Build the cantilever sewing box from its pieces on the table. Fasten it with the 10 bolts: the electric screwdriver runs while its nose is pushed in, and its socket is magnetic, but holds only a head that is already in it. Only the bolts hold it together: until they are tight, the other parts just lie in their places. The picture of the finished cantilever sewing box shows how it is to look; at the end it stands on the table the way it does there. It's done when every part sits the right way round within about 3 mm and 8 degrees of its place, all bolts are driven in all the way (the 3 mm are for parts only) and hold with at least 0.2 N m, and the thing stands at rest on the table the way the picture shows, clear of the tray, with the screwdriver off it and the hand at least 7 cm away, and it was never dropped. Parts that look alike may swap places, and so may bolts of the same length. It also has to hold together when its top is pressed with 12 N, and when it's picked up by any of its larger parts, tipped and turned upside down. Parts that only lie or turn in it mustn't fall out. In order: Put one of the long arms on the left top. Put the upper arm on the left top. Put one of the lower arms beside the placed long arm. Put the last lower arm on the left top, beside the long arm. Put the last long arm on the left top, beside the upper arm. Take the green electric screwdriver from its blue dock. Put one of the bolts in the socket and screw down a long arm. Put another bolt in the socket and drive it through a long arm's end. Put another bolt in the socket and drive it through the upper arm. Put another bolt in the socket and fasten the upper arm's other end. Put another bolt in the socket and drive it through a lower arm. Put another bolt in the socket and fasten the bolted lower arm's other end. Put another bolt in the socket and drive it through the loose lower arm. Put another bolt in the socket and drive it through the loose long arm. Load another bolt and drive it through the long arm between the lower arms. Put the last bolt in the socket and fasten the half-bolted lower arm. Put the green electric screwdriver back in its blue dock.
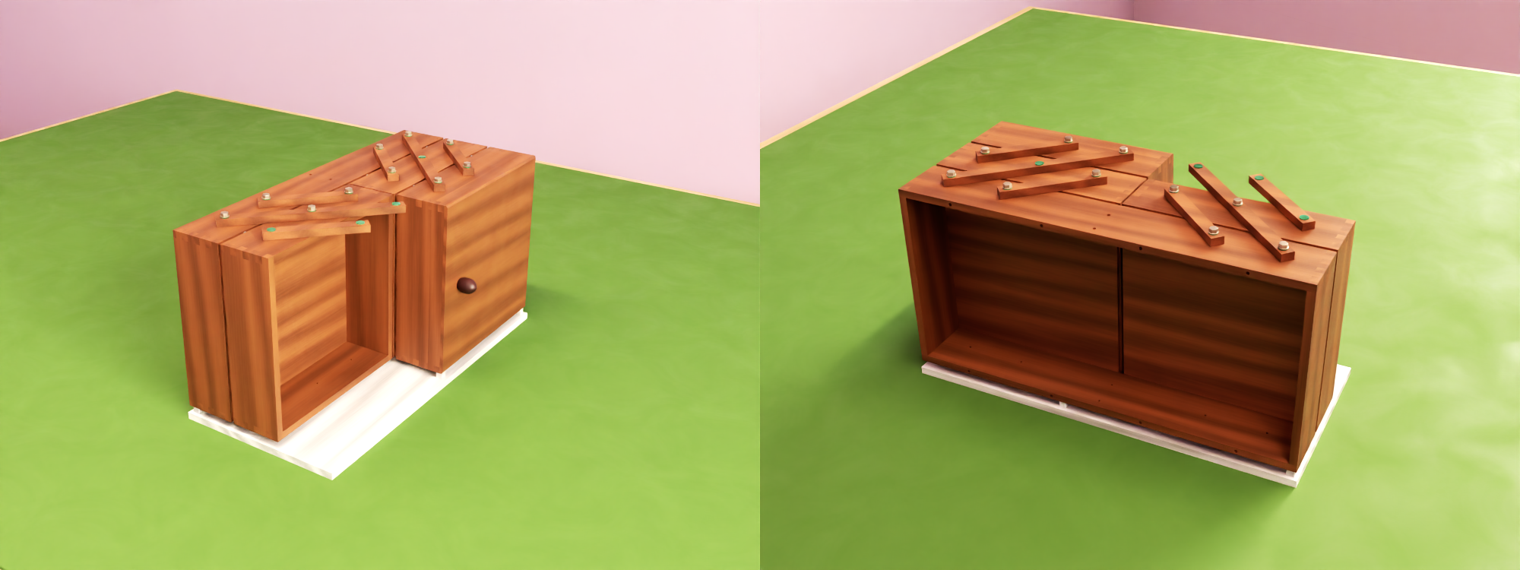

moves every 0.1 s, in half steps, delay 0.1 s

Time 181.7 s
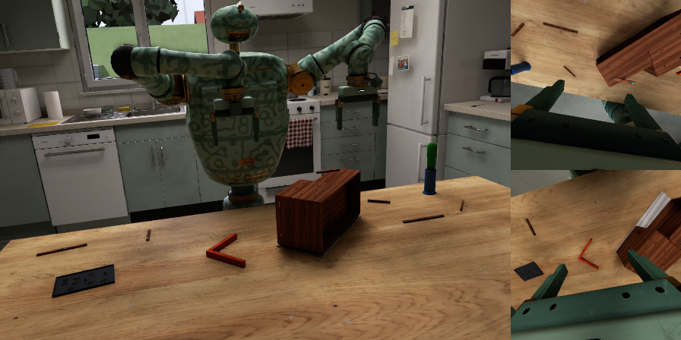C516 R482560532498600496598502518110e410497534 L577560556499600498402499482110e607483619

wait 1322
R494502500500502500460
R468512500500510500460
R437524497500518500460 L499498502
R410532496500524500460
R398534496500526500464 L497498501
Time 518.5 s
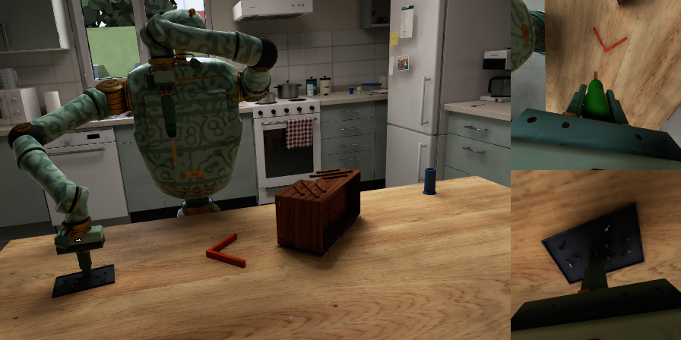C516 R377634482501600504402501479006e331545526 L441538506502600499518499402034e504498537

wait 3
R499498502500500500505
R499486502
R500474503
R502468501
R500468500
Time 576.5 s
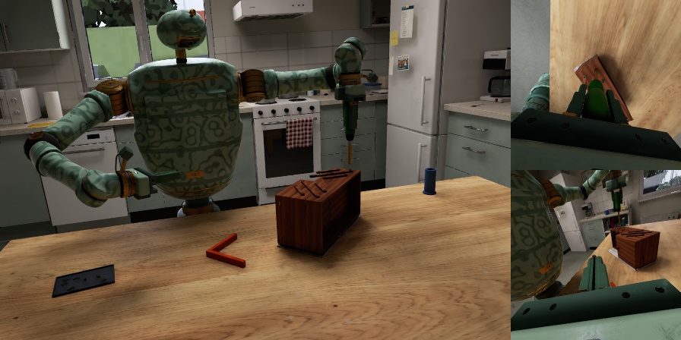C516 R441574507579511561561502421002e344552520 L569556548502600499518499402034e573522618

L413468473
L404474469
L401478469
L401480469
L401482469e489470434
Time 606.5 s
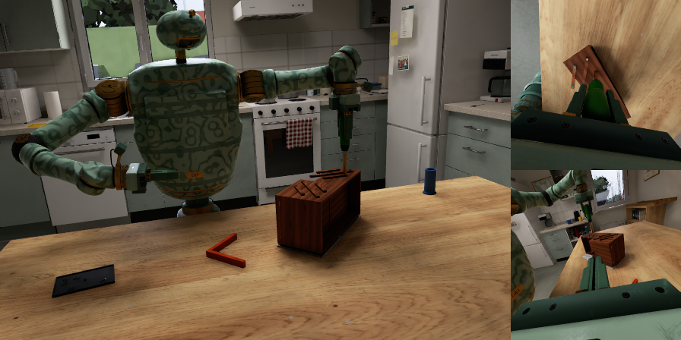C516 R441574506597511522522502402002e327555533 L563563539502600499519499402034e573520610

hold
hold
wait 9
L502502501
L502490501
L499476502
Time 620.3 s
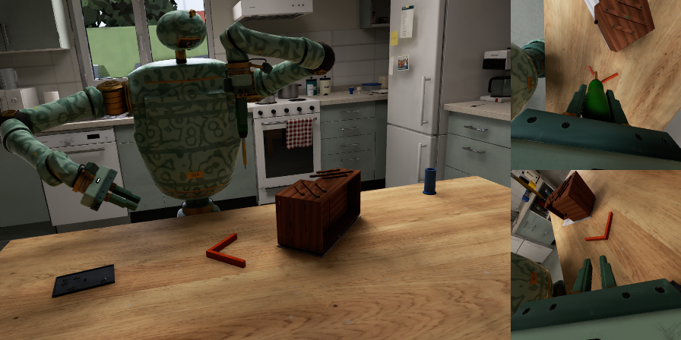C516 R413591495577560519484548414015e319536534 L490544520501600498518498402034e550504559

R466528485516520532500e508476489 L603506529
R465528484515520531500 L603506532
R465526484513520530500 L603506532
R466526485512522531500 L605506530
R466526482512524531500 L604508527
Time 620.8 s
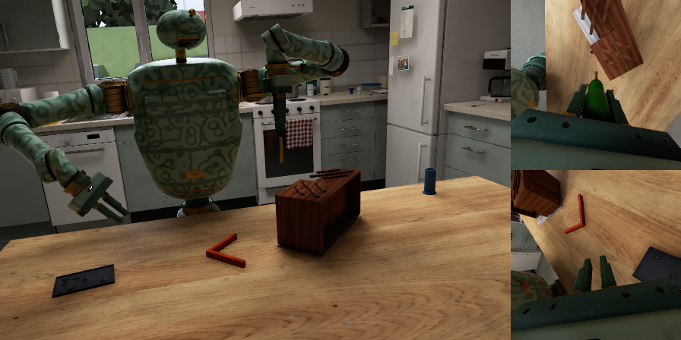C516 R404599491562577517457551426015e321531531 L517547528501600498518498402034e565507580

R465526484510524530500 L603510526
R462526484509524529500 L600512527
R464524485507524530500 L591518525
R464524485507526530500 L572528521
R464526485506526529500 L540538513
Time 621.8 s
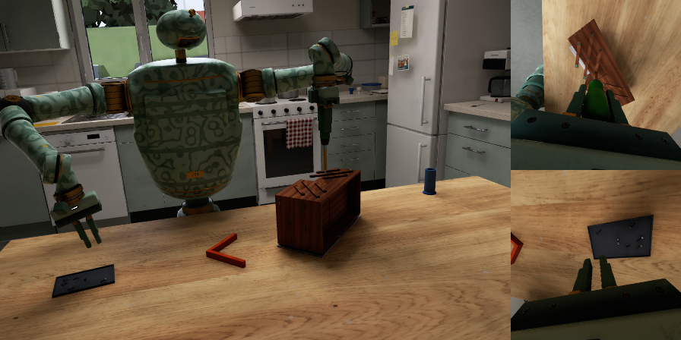C516 R384612482521597508409522465015e327525525 L548557536501600499518499402034e572516603

R466546485497526525500
R473556490497522520500
R486554495496514515500
R497542500498508509500
R502522501
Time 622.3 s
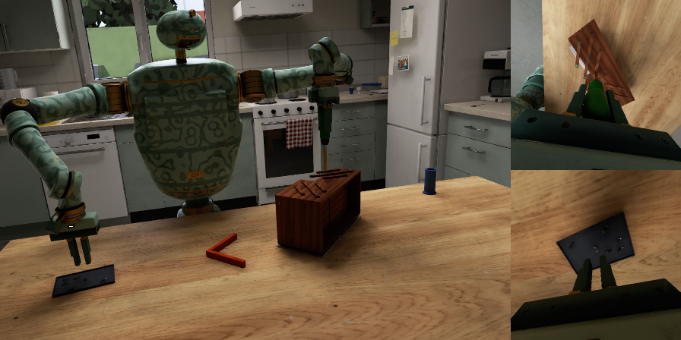C516 R377624479502600504401502484015e334528520 L548557536501600499518499402034e572516603

hold
hold
R499498502
hold
hold
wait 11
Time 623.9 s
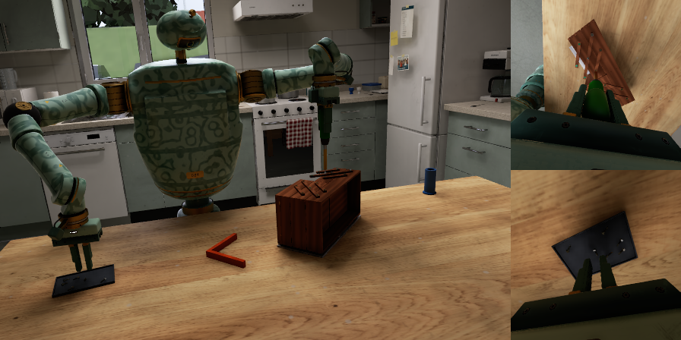C516 R377627479500600504401501486015e335529519 L548557536501600499518499402034e572516603

hold
hold
hold
hold
hold
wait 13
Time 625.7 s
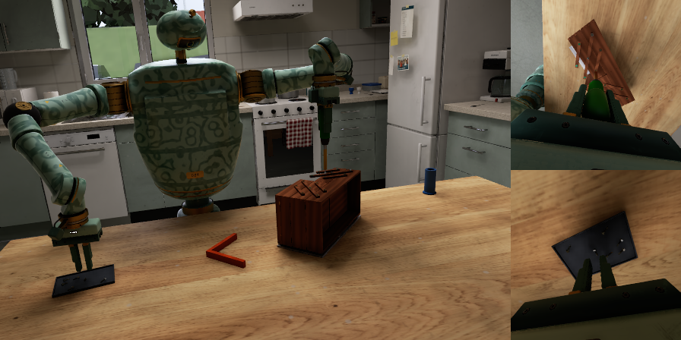C516 R377627479500600504401501486015e335529519 L548557536501600499518499402034e572516603

hold
hold
hold
hold
hold
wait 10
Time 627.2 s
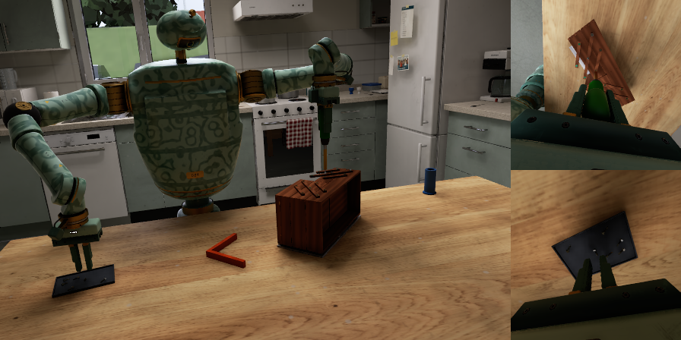C516 R377627479500600504401501486015e335529519 L548557536501600499518499402034e572516603

hold
hold
hold
hold
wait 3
R500500500500500500493
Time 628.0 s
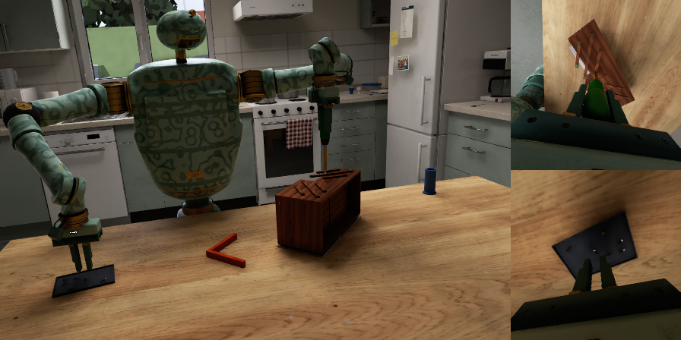C516 R377627479500600504401501486015e335529519 L548557536501600499518499402034e572516603

R498512499 L500502500
R497528500 L497506500
R497530500 L497508500
R500524500 L499506502
R500514500
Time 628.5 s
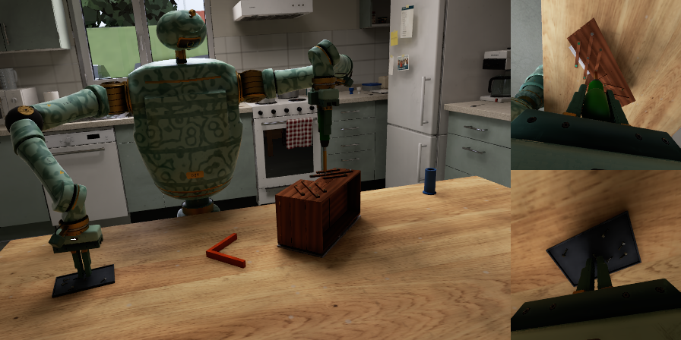C516 R377632479500600504401501486007e337532519 L547559536501600499518499402034e572517603

R499510502 L502500501
L500500500
R500502500
hold
R500500500500500500493
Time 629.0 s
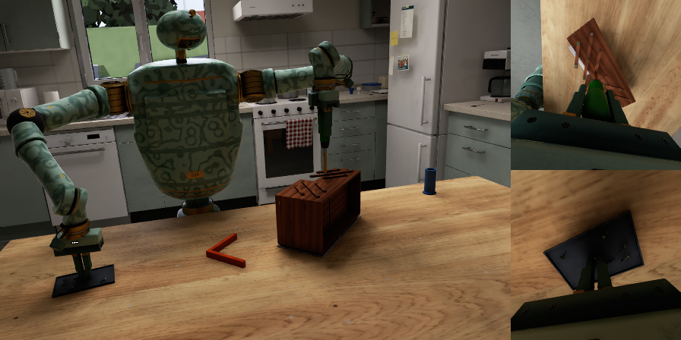C516 R377634479500600504401501486007e337534519 L548559536501600499518499402034e572517603

hold
L499498502
hold
L499500502
hold
L500502500
hold
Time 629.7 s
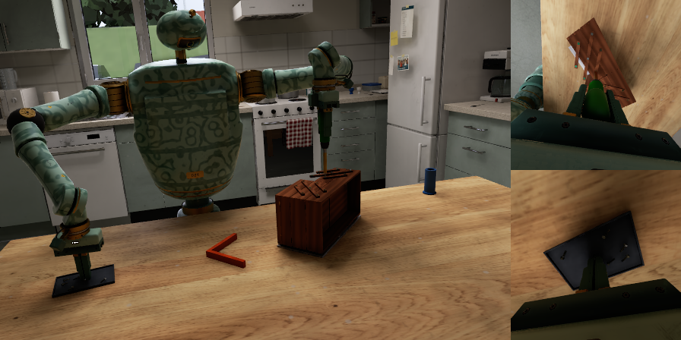C516 R377634479500600504401501486002e337534519 L548560536501600499518499402034e572517603

hold
hold
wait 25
R500488503500498497500 L499500502
R503462502499494494500 L499502502
R511444506501486488500 L500506503
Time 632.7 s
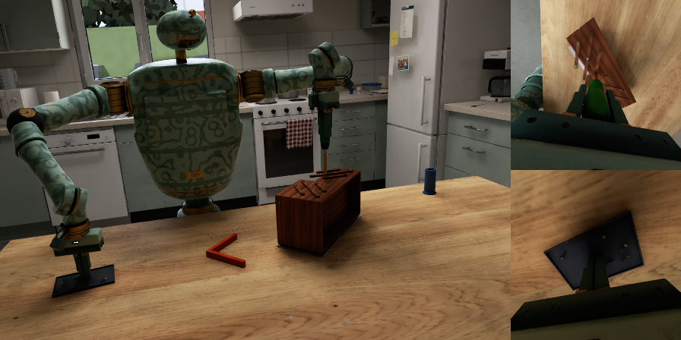C516 R377633479501600504401502485002e337533519 L548560536501600499518499402034e572517603

R522440511504478481500 L500508503
R531448515503474475500 L499508502
R535458516503472472500 L499508502
R537466517501472471500 L500510500
R537470517499472472500
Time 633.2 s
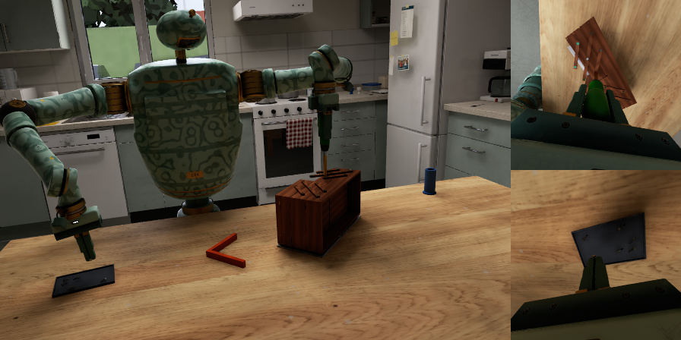C516 R383620481517598507407518467002e330528523 L548562536501600498518498402034e572518603

R537472517497472470500
R537472517497474470500 L500506503
R537472517496474472500
R537470517494474471500
R537470517493474470500
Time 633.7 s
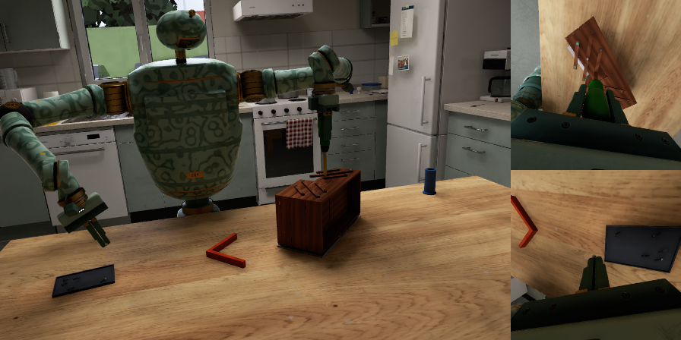C516 R392613486539591512426539446002e325530527 L548562536501600498518498402034e573518603

R534470518491476471500
R534470518490476470500
R537468517488478469500 L500508503
R535468516488478469500 L502508501
R535468516487478470500 L500506500
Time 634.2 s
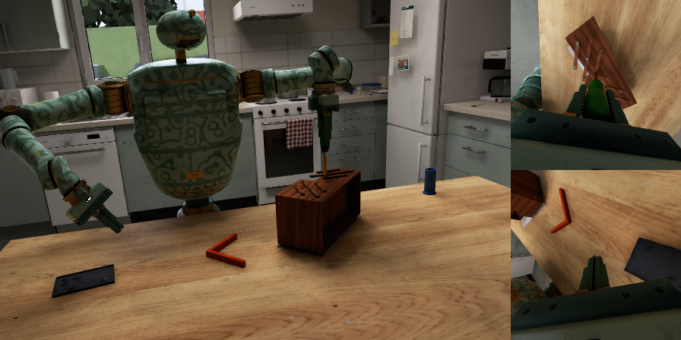C516 R402605490559579516452550428002e322533530 L548562536501600498518498402034e573518603

R535468516487480470500
R535468516485480469500
R535468516484482468500 L502506501
R535470516484484468500e498514506
R535468516484484468500
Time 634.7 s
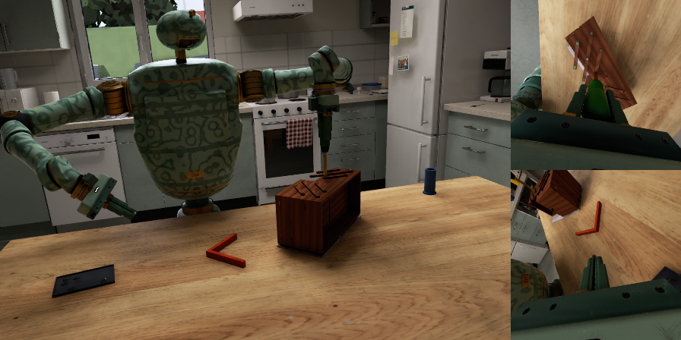C516 R411597494575563519481549415002e320537533 L548563536501600499518498402034e572518603

R534466518481484469500 L500508503
R533466517479486467500
R531466515481488469500 L499506502
R533468517481488469500
R534468518479490467500
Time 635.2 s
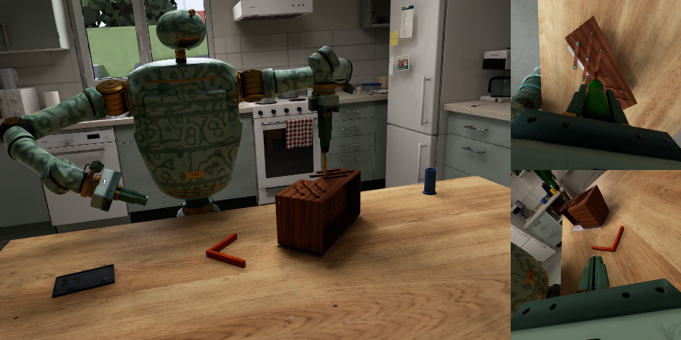C516 R420588498588543521505536407002e320542534 L548563536501600498518498402034e573518603

R534468518479492467500 L499508502
R537466517479492467500
R544466518478494469500
R556464519478496469500
R559468518482498474500
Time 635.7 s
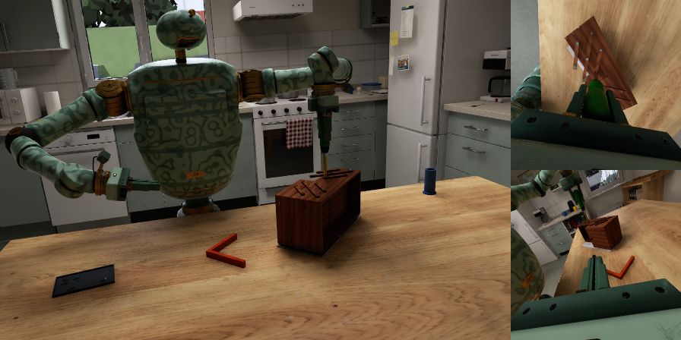C516 R430580503595521522520514403002e322550535 L547563536502600499518498402034e573518603

R554476515490498483500
R540486510496500492500 L500506500
R520494503
R504498501
L500508503
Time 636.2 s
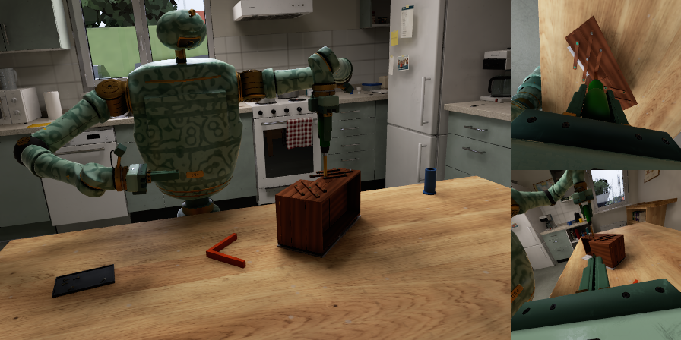C516 R442574506597510522522502402002e328556533 L548563536502600499518499402034e572518603

hold
hold
hold
hold
hold
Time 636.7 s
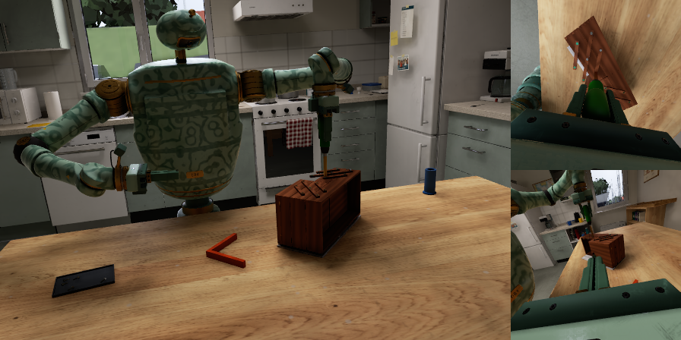C516 R442574506597510522522502402002e328556533 L548563536501600499518498402034e573518603

hold
hold
hold
hold
hold
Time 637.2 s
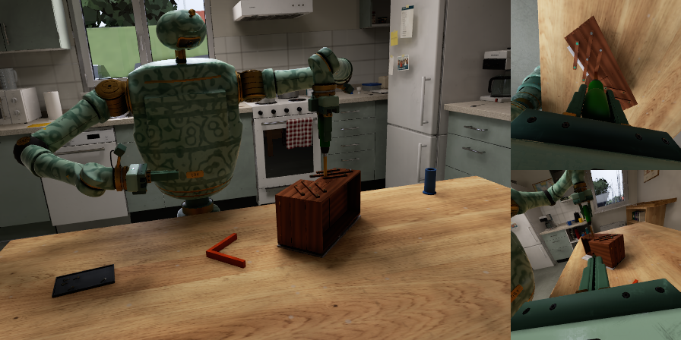C516 R442574506597510522522502402002e328556533 L548563536501600499518498402034e573518603

hold
hold
hold
hold
hold
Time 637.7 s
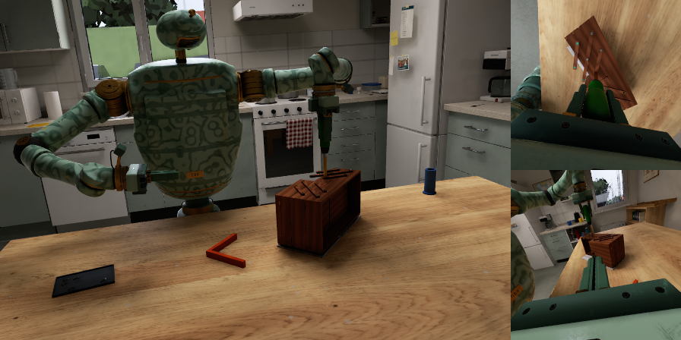C516 R442574506597510522522502402002e328556533 L548563536501600498519498402034e573518603

hold
hold
hold
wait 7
L500496500
L500484500
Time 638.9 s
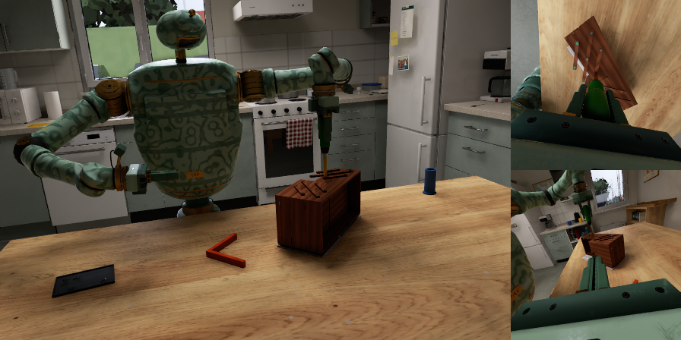C516 R442574506597510522522502402002e328556533 L548563536501600499518498402034e573518603

L499468502
L496450502
L472448494
L440458483
L415468474
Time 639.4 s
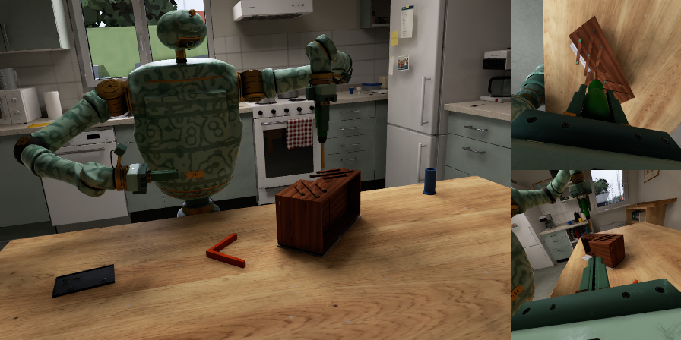C516 R442574506597510522522502402002e328556533 L544554535501600499518498402034e572515601

L400476473
L397478474
L400476473
L403474473
L399476475
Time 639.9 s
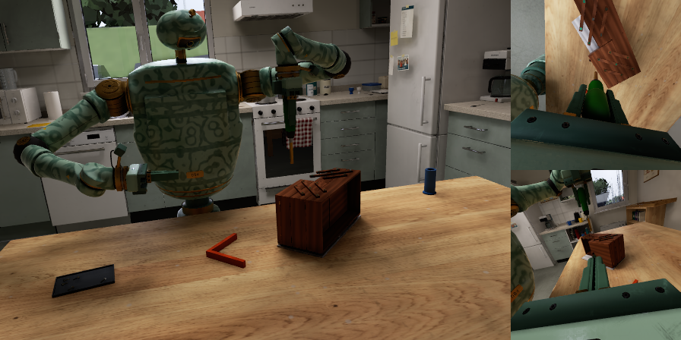C516 R442574506597510522522502402002e328556533 L519548528502600499518499402034e566509583

L397478474
L399482472
L398484469
L399484472
L397484474
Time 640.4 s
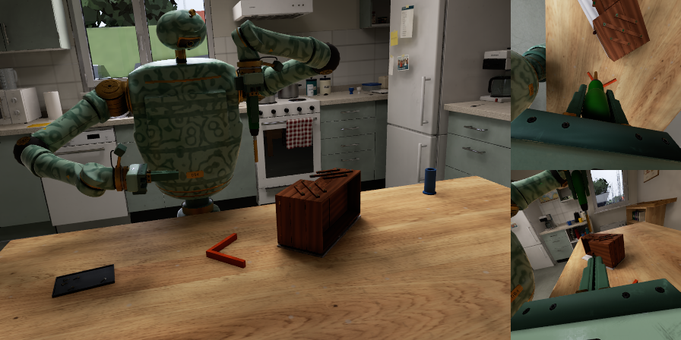C516 R442574506597510522522502402002e328556533 L493543520502600499518499402034e553504562

L401486476
L399486475
L400486473
L401488472
L398488469
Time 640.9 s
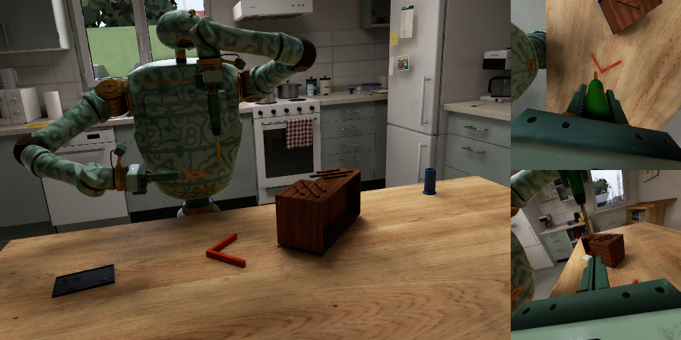C516 R442574506597510522522502402002e328556533 L467540513502600499518499402034e533500546

L401488469
L406490473
L422494477
L440498483
L466500489
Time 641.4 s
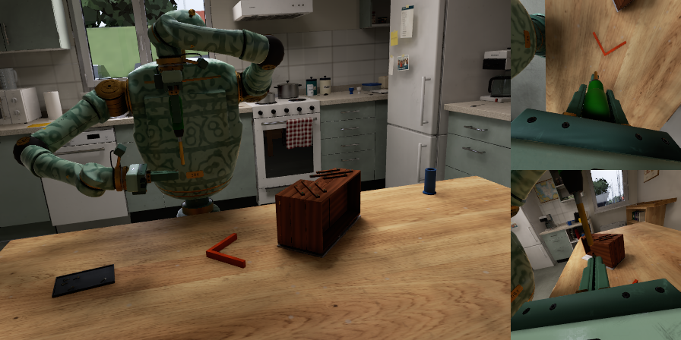C516 R442574506597510522522502402002e328556533 L444538506502600499518499402034e509497538

hold
hold
hold
hold
hold
hold
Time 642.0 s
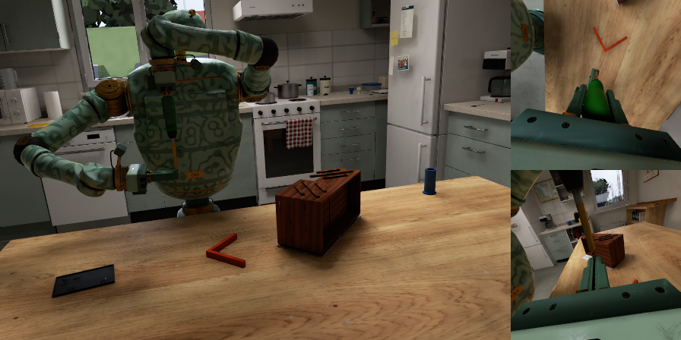C516 R442574506597510522522502402002e328556533 L441538505501600499518499402034e505497538

hold
hold
hold
hold
hold
L499496502
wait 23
L502500501
L502508501
L503514502
L500514503
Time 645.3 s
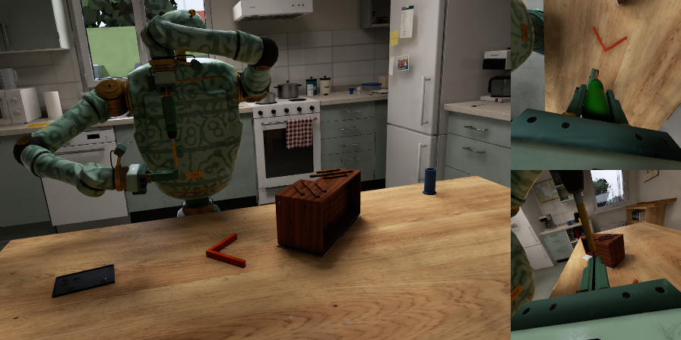C516 R442574506597510522522502402002e328556533 L441539505501600499518499402034e505497537

L500510503
L500508503e501514496
Re500494497 L502508501
L500508500
L499506502
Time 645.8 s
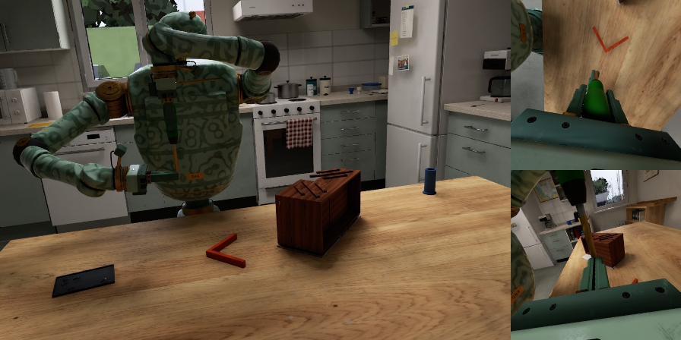C516 R442575506597510522522503402002e327556533 L441543506501600499518499402034e506500536

hold
L500504500
L500498500
L500494503
hold
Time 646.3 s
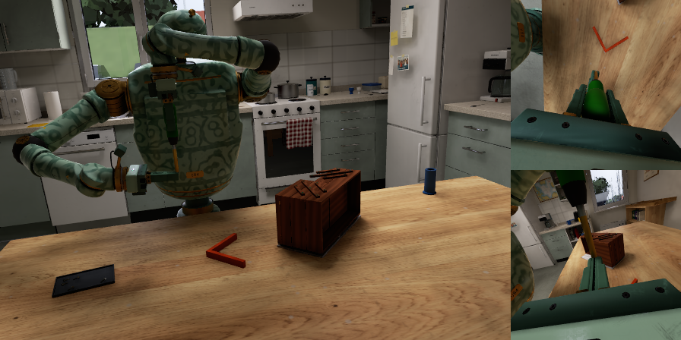C516 R442575506597511522522502402001e328555533 L441542505501600499518499402034e505500537

hold
hold
hold
hold
hold
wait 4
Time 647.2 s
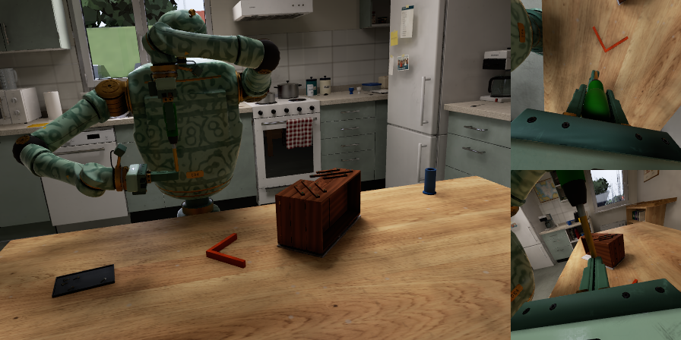C516 R442574506597510522522502402001e328555533 L441542506501600499518499402034e505499537

hold
hold
hold
hold
hold
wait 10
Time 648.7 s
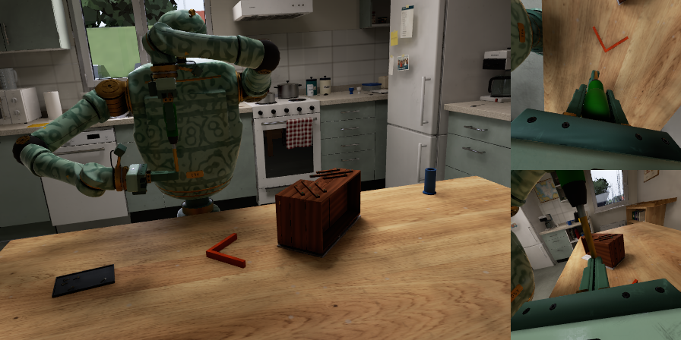C516 R442574506597510522522502402001e328555533 L441542506501600499518499402034e505500537

hold
hold
hold
hold
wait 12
R500498503498500499514
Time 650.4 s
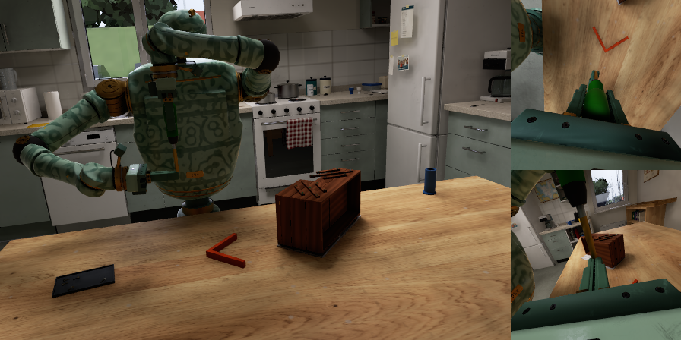C516 R442574506597510522522502402001e328555533 L441542506501600499518499402034e505500537

R500498503498500499509
hold
R500500500
hold
R484500498
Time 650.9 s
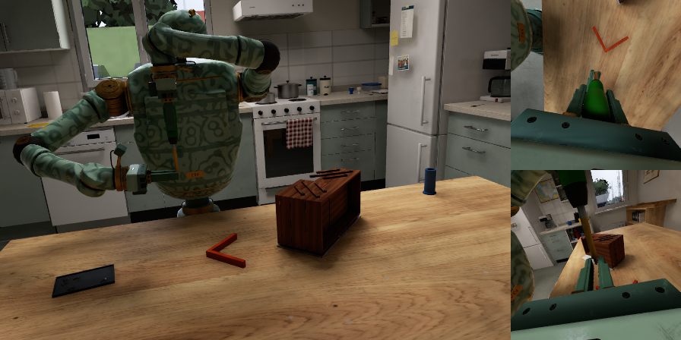C516 R442574506597510522522502402010e328556533 L441542506501600499518499402034e506500537

R460502493499500504506
R441510486496500512500 L506490505
R430522480489498522500 L516482505
R434534478485498531500 L541484508
R441538476484498535500 L569496514
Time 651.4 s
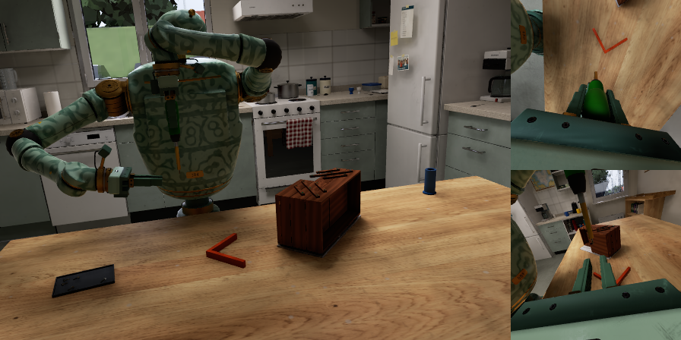C516 R429578502595521521522499402016e322551536 L443541506501600499518499402034e507499537

R448538476484496535500 L593506516e586514519
R449538478484496535500 L603510519
R449540478485496536500 L606508519
R447540478485496536500 L605508520
R448538476485494536500 L605508520
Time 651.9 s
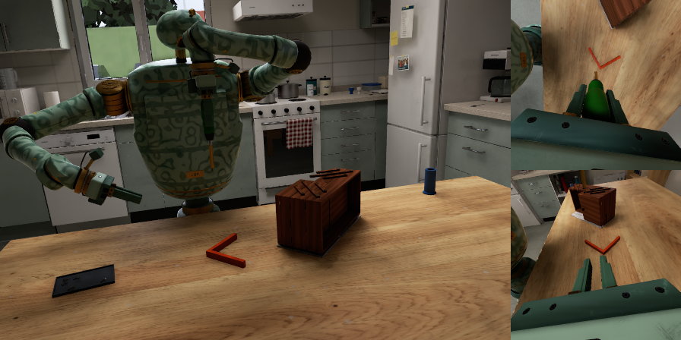C516 R415588496583553519526493404016e318542536 L468543510501600498518498402034e528501543

R448536476485494536500 L605510520
R448536476485494536500 L605508520
R445536477485494536500 L606508521
R443536476485492536500e504476488 L607508520
R444538478485492536500 L609510521
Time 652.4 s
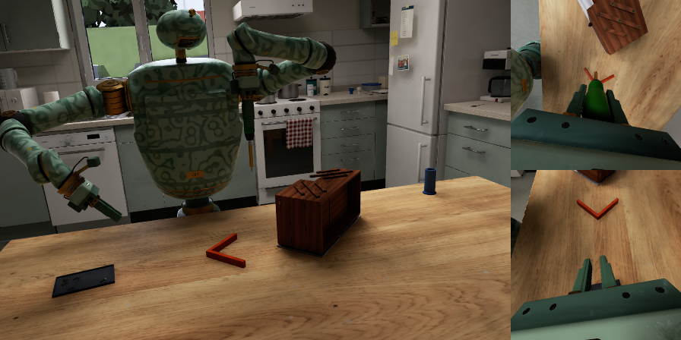C516 R400598489561578514534490407016e318537535 L495545515501600499518498402034e549504558

R444538478487492538500 L607510520
R441538479487492538500 L607508520
R442536477488492536500 L603506519
R442534477490490537500 L605506520
R442534477490490537500 L602512521
